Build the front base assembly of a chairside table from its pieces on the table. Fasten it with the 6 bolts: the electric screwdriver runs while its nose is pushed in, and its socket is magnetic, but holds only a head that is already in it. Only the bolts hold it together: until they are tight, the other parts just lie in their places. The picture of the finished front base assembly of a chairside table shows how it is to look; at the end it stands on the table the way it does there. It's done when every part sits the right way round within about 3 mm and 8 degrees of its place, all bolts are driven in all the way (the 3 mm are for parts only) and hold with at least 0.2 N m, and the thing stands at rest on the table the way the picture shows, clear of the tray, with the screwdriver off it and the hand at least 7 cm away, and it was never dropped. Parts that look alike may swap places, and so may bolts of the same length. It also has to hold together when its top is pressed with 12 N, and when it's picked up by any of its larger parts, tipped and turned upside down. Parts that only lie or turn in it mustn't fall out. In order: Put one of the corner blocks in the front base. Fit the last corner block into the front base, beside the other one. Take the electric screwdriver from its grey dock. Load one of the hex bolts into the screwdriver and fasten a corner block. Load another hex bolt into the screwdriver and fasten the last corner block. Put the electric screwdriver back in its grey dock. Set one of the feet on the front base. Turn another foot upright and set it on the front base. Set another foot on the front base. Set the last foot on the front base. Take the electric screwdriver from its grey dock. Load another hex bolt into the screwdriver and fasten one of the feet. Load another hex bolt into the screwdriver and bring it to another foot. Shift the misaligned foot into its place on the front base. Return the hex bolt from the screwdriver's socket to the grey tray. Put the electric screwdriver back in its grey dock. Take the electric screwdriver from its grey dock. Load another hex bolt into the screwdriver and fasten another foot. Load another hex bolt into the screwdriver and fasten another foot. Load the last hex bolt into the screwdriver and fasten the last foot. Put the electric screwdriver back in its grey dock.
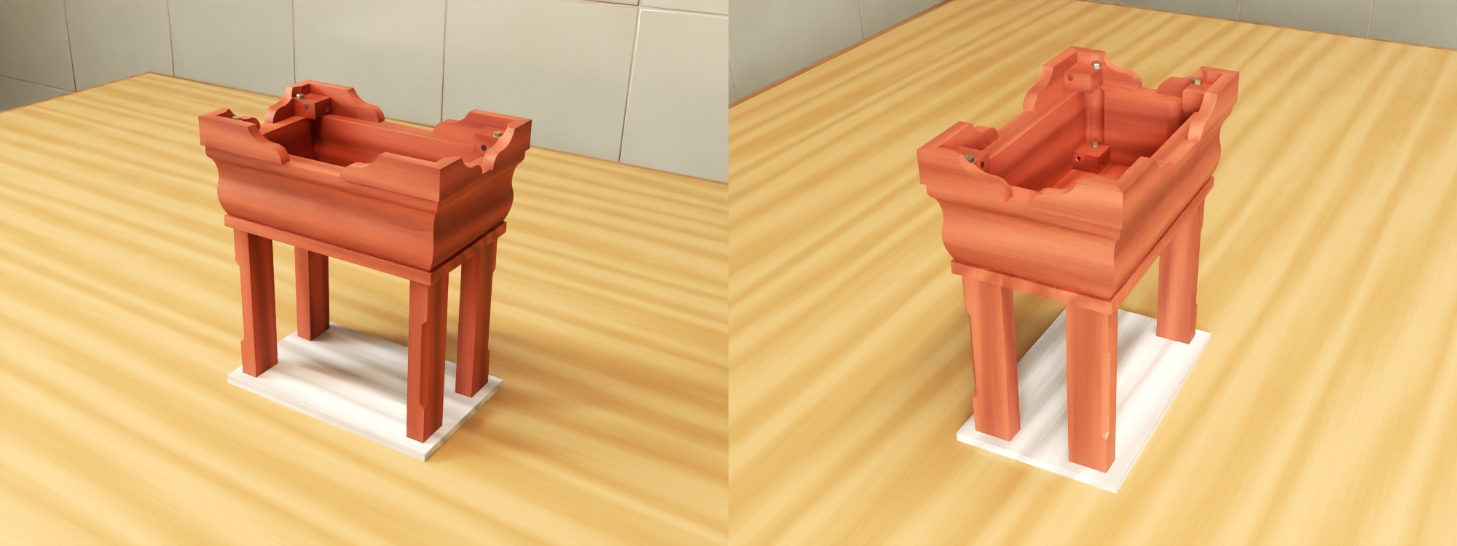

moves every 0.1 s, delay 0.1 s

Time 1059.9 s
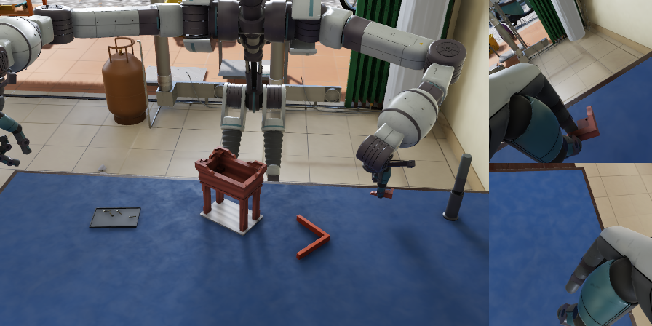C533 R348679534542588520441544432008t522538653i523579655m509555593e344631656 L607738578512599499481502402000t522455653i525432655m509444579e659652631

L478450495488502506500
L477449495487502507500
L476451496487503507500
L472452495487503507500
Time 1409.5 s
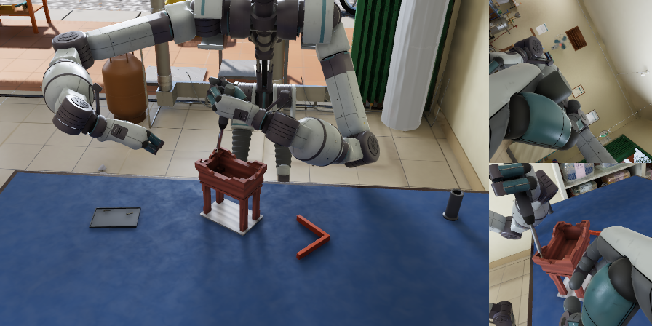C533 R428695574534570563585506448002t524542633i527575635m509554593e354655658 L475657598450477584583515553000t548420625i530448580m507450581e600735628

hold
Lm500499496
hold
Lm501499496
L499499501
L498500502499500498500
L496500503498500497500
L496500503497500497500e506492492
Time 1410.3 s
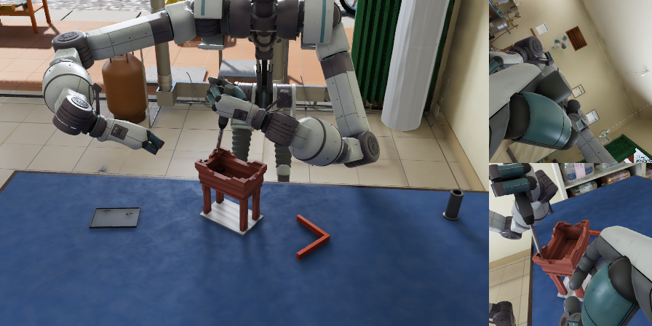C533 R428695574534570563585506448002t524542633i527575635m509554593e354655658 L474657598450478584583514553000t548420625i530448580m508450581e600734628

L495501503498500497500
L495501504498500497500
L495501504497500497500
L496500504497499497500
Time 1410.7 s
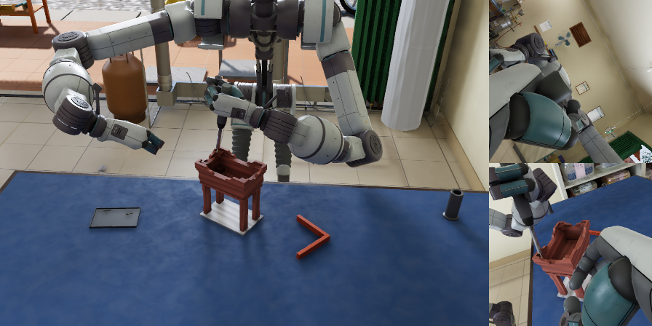C533 R428695574534570563585506448002t524542633i527575635m509554593e354655658 L472658600450481584584512553000t548420625i530448580m508450581e601732625

L496501504497499497500
L495501504498500497500m500498495
L495501504498500497500
L495501504498500497500
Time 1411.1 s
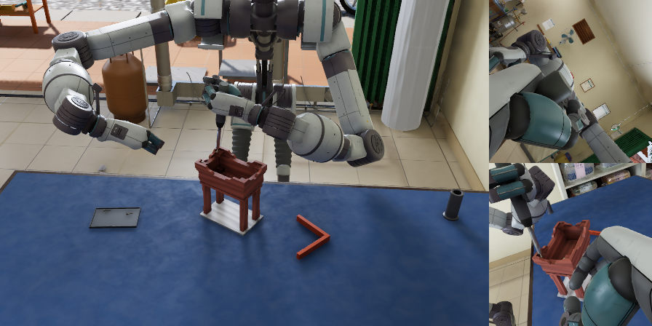C533 R428695574534570563585506448002t524542633i527575635m509554593e354655658 L470659601449486585584511553000t548420625i530448580m508450580e602730624

L496501504497500497500
L496501504497500497500
L496502503497500497500
L496502503498500497500
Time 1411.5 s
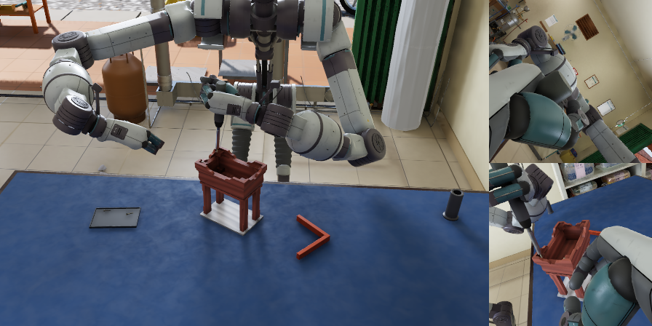C533 R428695574534570563585506448002t524542633i527575635m509554593e354655658 L469660603448490585585510552000t548420625i530448580m508450580e603728622

L496502502498500497500
L497502502
L498502501
L499502501499500499500m499499496
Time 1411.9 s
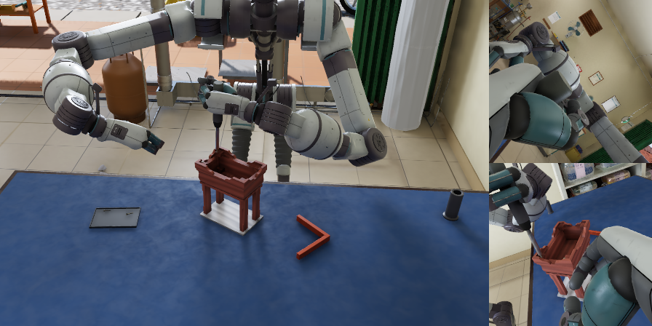C533 R428695574534570563585506448002t524542633i527575635m509554593e354655658 L467661604448493585585508552000t548420625i530448580m508450580e603727621

hold
hold
Lt496492495
Lm500498496
hold
Lt496492494
hold
Lm501499496
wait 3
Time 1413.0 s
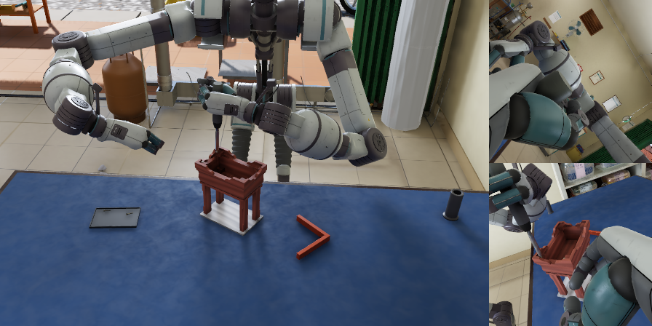C533 R428695574534570563585506448002t524542633i527575635m509554593e354655658 L467661604448493585585508552000t548420626i530448580m508450581e603727621

hold
hold
hold
hold
Lm500498496
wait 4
Lm499499495
hold
hold
hold
Lm500498496
hold
hold
Lt496491493
hold
Li502496489m501498496
hold
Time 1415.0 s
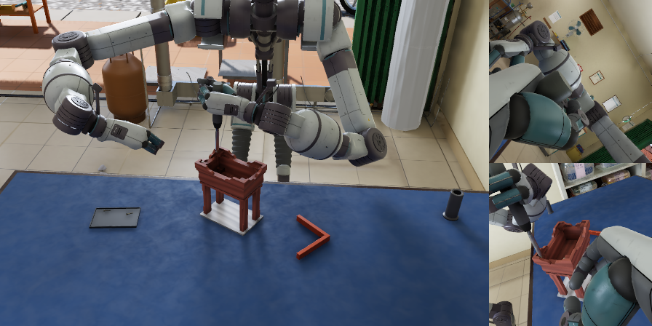C533 R428695574534570563585506448002t524542633i527575635m509554593e354655658 L467661604448493585585508552000t548420626i530448580m507450580e603727621

hold
hold
hold
L500499501
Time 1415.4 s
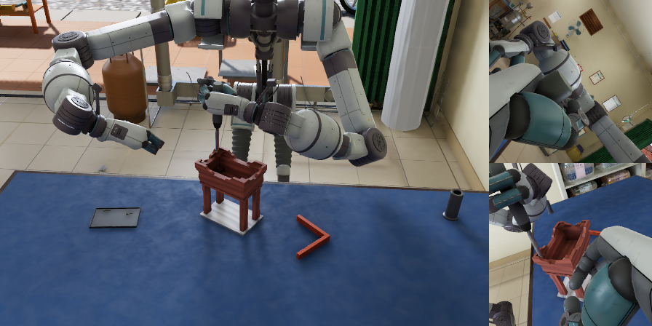C533 R428695574534570563585506448002t524542633i527575635m509554593e354655658 L467661604448493585585508552000t548420625i530448580m508450581e603727621

Lm500498496
hold
Li501495490
Lm499498496
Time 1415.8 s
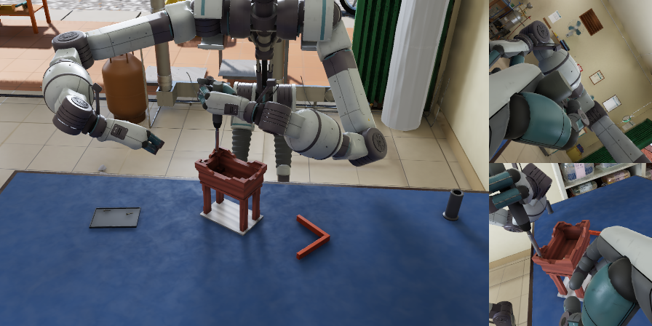C533 R428695574534570563585506448002t524542633i527575635m509554593e354655658 L467661604448493585585508552000t548420625i530448580m508450581e603727621

hold
hold
hold
L500500500499499499500
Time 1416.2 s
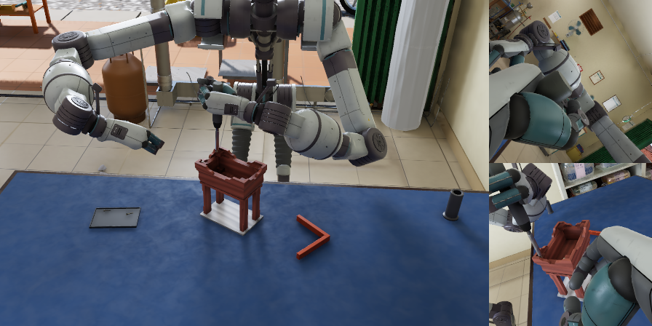C533 R428695574534570563585506448002t524542633i527575635m509554593e354655658 L467661604448493585585508552000t548420625i530448580m507450581e603727621

L498502501499499498500
L497503503498500498500t495492494m500499495
L497503503
L498502502
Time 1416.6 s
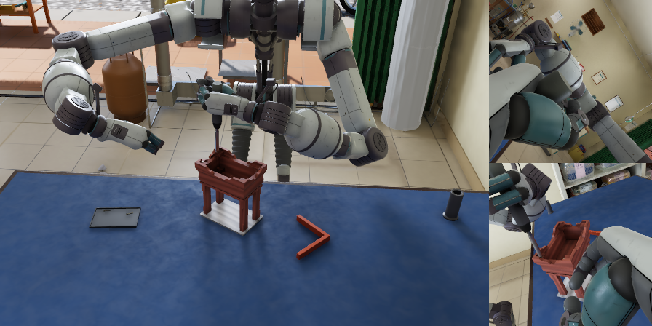C533 R428695574534570563585506448002t524542633i527575635m509554593e354655658 L466662604448495585585507552000t547420625i530448580m507450580e603727620

L499503502
L500504501t496492494
L500505501m501498496
L499505500
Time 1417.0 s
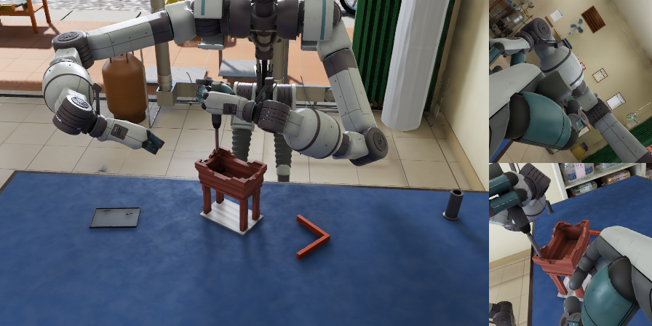C533 R428695574534570563585506448002t524542633i527575635m509554593e354655658 L466663605448497585585508552000t547420625i530448580m507450580e603727620

hold
L500504499
hold
Lm500499495
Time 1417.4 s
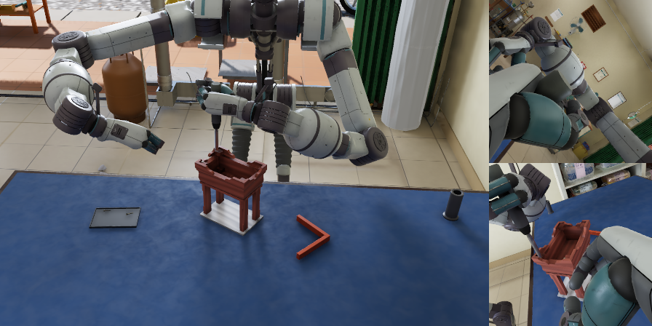C533 R428695574534570563585506448002t524542633i527575635m509554593e354655658 L466664605448498585585508552000t547420625i530447580m508450581e603727620

L500503499i500496489m499499495
hold
hold
L500503498
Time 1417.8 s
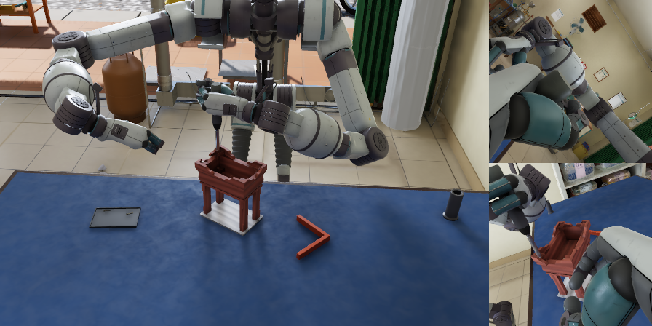C533 R428695574534570563585506448002t524542633i527575635m509554593e354655658 L466664605448498585585507552000t547420625i530447580m507450581e604726620

hold
hold
L499503500
Li501496489
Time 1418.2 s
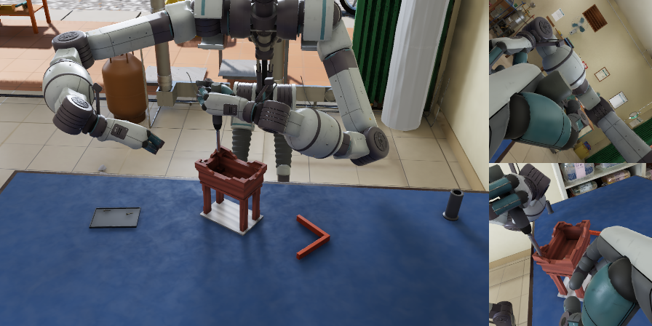C533 R428695574534570563585506448002t524542633i527575635m509554593e354655658 L466664605448498585585507552000t547420626i530447580m507450580e604726620

L500503500
hold
hold
hold
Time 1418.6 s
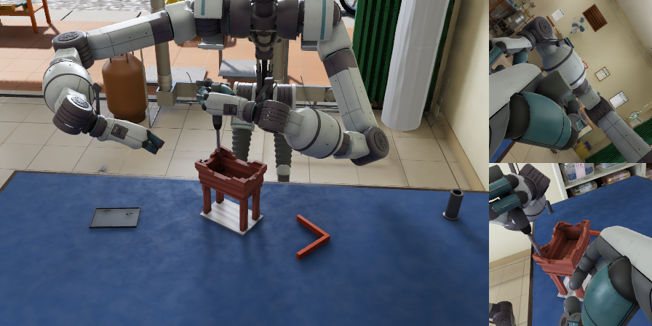C533 R428695574534570563585506448002t524542633i527575635m509554593e354655658 L466664605448499585585507552000t547420626i530447580m507450580e604726620

hold
L500504499
hold
Lm500498496
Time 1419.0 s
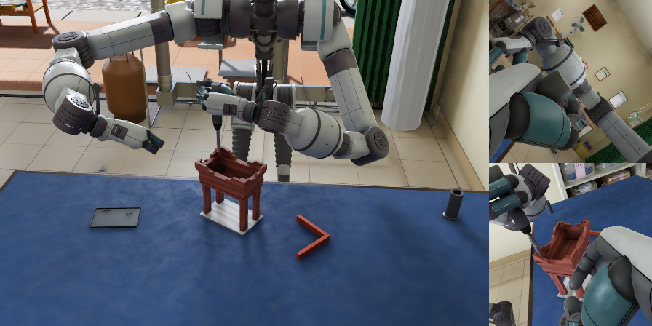C533 R428695574534570563585506448002t524542633i527575635m509554593e354655658 L466664605448499585585507552000t547420626i530447580m507450580e604726620

L499504499
Li501497489
L499504499
hold
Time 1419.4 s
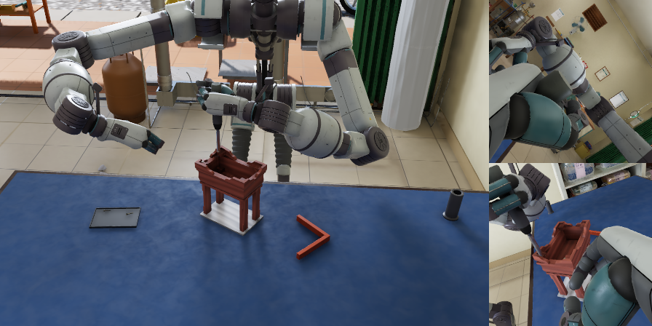C533 R428695574534570563585506448002t524542633i527575635m509554593e354655658 L466664605448499585585507552000t547420626i530447580m508450581e604726620

hold
L499505499
hold
hold
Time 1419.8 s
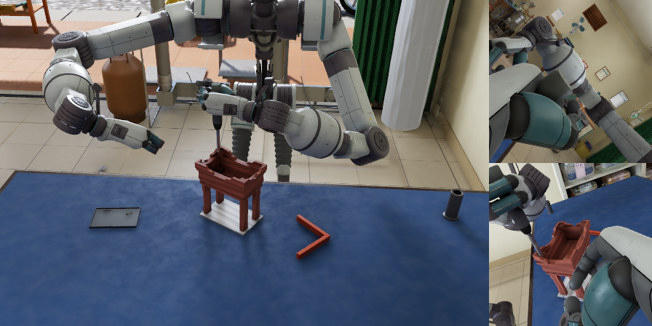C533 R428695574534570563585506448002t524542633i527575635m509554593e354655658 L466664606448499585585508552000t547420626i530447580m508450581e604726620

hold
Lm500499495
R500500499
hold
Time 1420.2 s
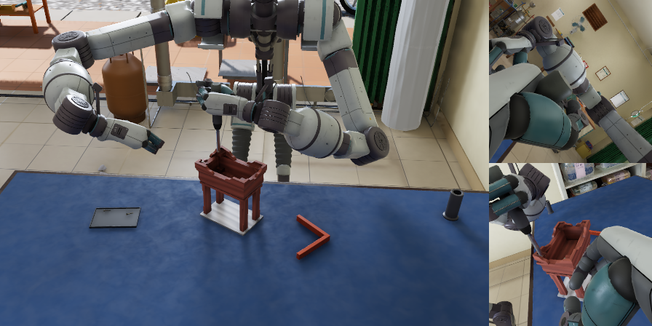C533 R428695574534570563585506448002t524542633i527575635m509554593e354655658 L466664606448500585585508552000t547420626i530447580m508450581e604726620

hold
Li501497490
L499506498
hold
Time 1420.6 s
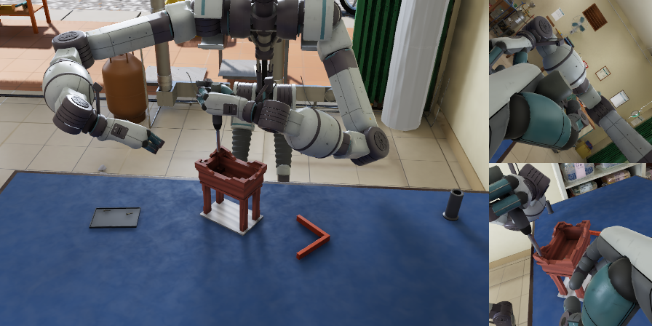C533 R428694574534570563585506448002t524542633i527575635m509554593e354655658 L466664606448500585585508552000t547420626i530447580m508450580e604726620

L500500499500500500500
L500500499
hold
Lt497492494m500498496
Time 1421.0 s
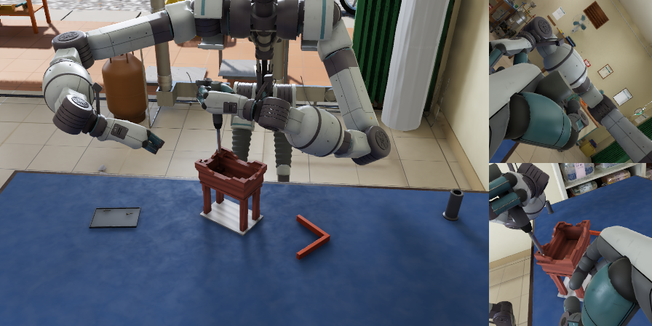C533 R428695574534570563585506448002t524542633i527575635m509554593e354655658 L466665605447502585585507552000t547420626i530448580m508450580e604726619

hold
hold
hold
Lt496492494
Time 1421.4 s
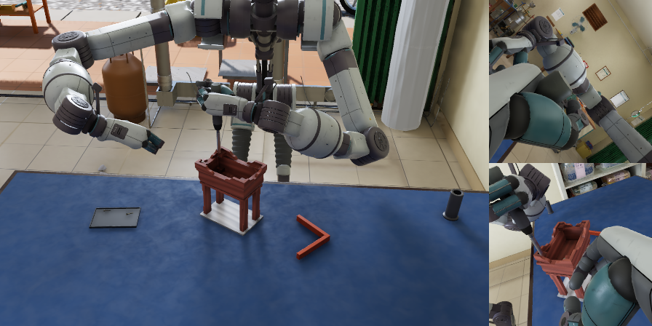C533 R428694574534570563585506448002t524542633i527575635m509554593e354655658 L466665605448500585585508552000t548420625i530448580m508450580e604726620

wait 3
L500498500
L501496499
L501495499
L501495499
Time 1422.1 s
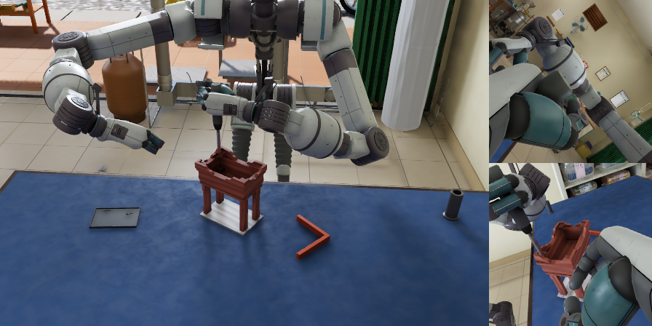C533 R428695574534570563585506448002t524542633i527575635m509554593e354655658 L466664605448499585585507552000t548420625i530448580m508450580e604726619

L501496499i501497489
L502497498
hold
hold
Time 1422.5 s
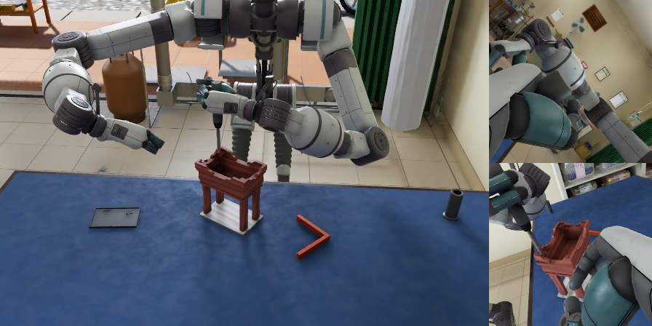C533 R428695574534570563585506448002t524542633i527575635m509554593e354655658 L467662604448499585585508552000t548420625i530448580m508450581e604725619

L500499500
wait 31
Lt495491494
hold
Li501496490
Lm501498495
hold
hold
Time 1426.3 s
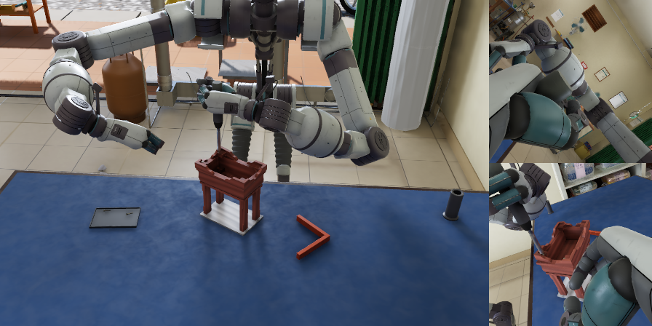C533 R428695574534570563585506448002t524542633i527575635m509554593e354655658 L467662604448499585585508552000t547420626i530448580m508450580e604725619

hold
hold
Lm500498495
Lt496491494
hold
Lm500498495
hold
hold
Lm499498495
Lt496491493
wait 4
Li501497489m500498496
hold
hold
Lm501498495
hold
hold
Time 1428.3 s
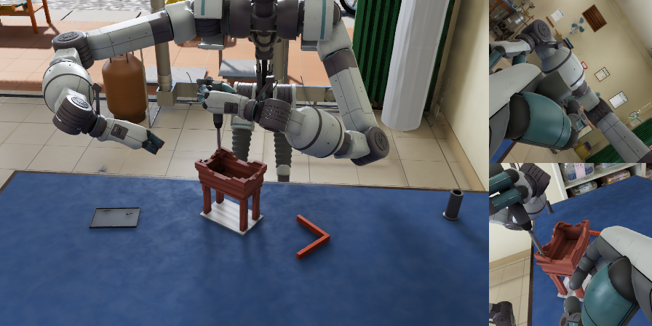C533 R428695574534570563585506448002t524542633i527575635m509554593e354655658 L467662604448499585585508552000t547420626i530448580m508450580e604725619

hold
hold
hold
Lt496491493
hold
Lm500498496
hold
hold
Lm499498495
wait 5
Lm500498496
hold
hold
Lm501498495
hold
hold
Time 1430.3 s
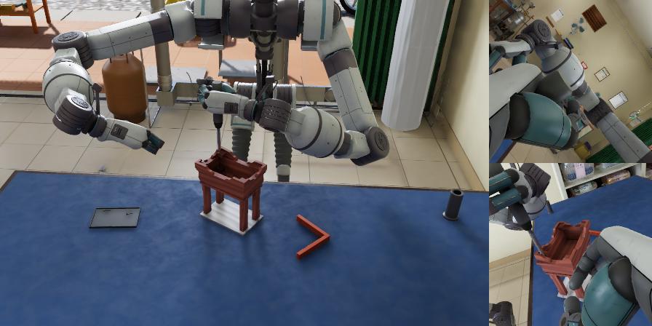C533 R428695574534570563585506448002t524542633i527575635m509554593e354655658 L467662604448499585585508552000t547420626i530448580m508450580e604725619

hold
hold
hold
hold
Lm500498495
hold
Lt497491493
Li501496489
hold
hold
Lm499498495
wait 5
Lm500498496
Lt496492493
hold
Lm501498495
hold
hold
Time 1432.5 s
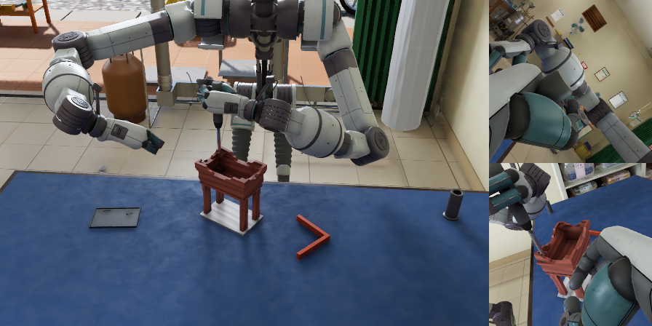C533 R428695574534570563585506448002t524542633i527575635m509554593e354655658 L467662604448499585585508552000t548420625i530448580m508450580e604725619

hold
Lt496492494
hold
hold
hold
Lm500498495
Lt496492495
hold
hold
Lm499498495
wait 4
Lm500498496
hold
hold
hold
Lm501498495
hold
hold
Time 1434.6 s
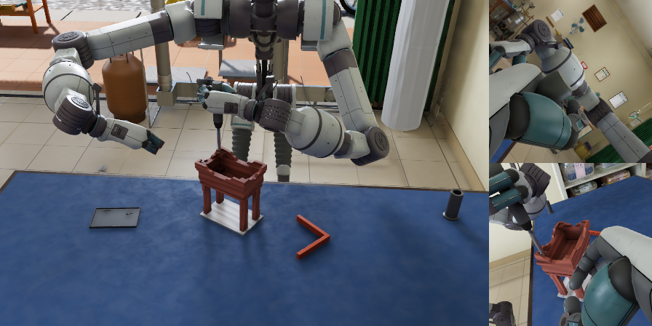C533 R428695574534570563585506448002t524542633i527575635m509554593e354655658 L467662604448499585585508552000t548420626i530448580m508450581e604725619

hold
hold
Li501497490
hold
Lm500499495
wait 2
L500499499500500499500
L500499497501500499500
L500498496502500500500t496491494m499498496
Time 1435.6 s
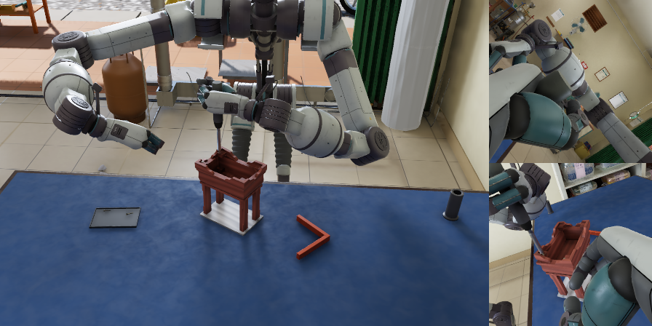C533 R428695574534570563585506448002t524542633i527575635m509554593e354655658 L467662604448498585585507552000t548420626i530448580m508450580e604725619

L500498496502500500500
L500498497
L500499497501500499500
L500498497502500499500
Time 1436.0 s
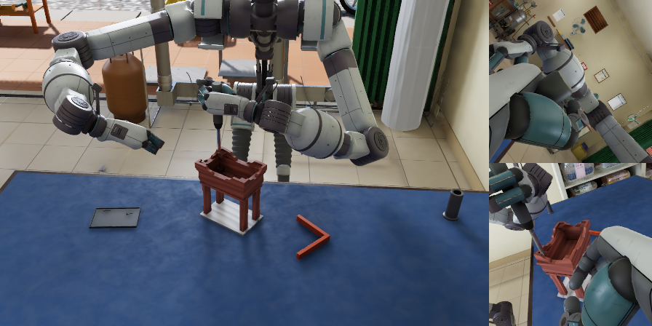C533 R428695574534570563585506448002t524542633i527575635m509554593e354655658 L467661602448495585585505553000t548420626i530448580m507450580e603725619

L500498497m500498496
L500497497501500500500
L500497498
hold
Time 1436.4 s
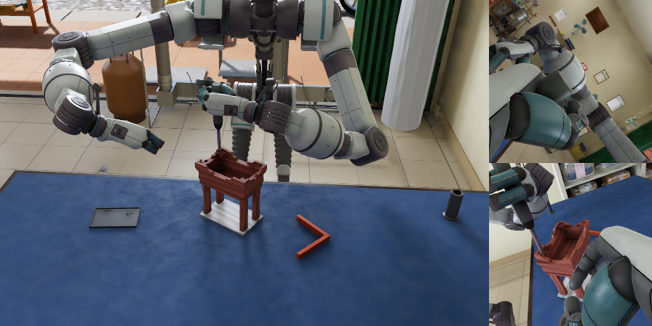C533 R428695574534570563585506448002t524542633i527575635m509554593e354655658 L467661601448493585585504553000t548420626i530448580m507450581e603725618

L500498500m501498495
hold
L500498500
hold
L499498500
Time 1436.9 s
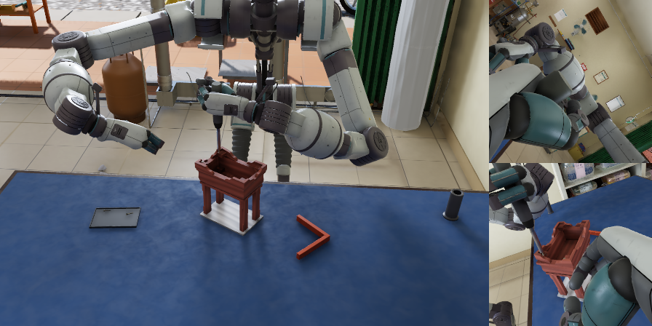C533 R428695574534570563585506448002t524542633i527575635m509554593e354655658 L467660601448493585585504553000t548420626i530448580m508450581e603725618

hold
Li501496489
hold
Lm500498495
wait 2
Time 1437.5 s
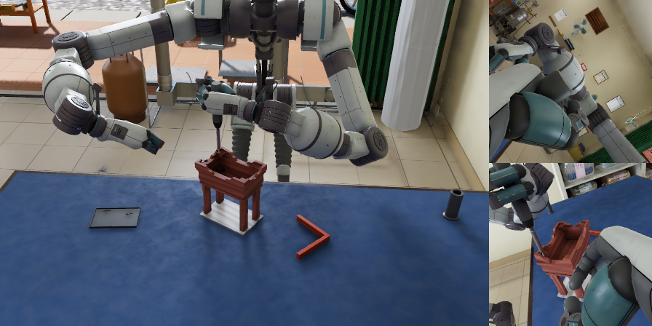C533 R428695574534570563585506448002t524542633i527575635m509554593e354655658 L466660601448493585585504553000t548420626i530448580m507450581e603725618

hold
Lm499498496
hold
hold
hold
hold
hold
Lm500498495
hold
hold
Lm501499495
hold
hold
hold
hold
hold
Lm500498496
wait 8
Lm499498495
hold
hold
hold
hold
hold
Lm500499496
hold
Lm501499496
hold
hold
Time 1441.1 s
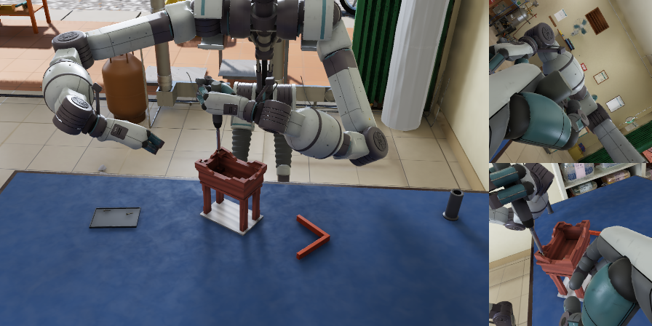C533 R428695574534570563585506448002t524542633i527575635m509554593e354655658 L466660601448493585585504553000t548420626i530448580m508450581e603725618

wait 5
Lm500498495
Lt495491493
hold
hold
Lt496491493
hold
Li501497490
hold
Lm499498495
hold
hold
hold
hold
Lm500499496
hold
hold
Lm501498495
hold
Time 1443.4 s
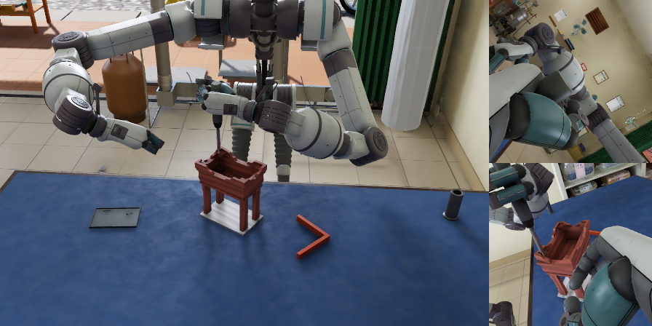C533 R428695574534570563585506448002t524542633i527575635m509554593e354655658 L466660601448493585585504553000t547420626i530448580m508450580e603725618

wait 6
Lm500498496
hold
hold
hold
hold
hold
Lm499498495
hold
Li501496489
hold
hold
L500499500
L500498500m500499495
L500497500
L500497500m501499496
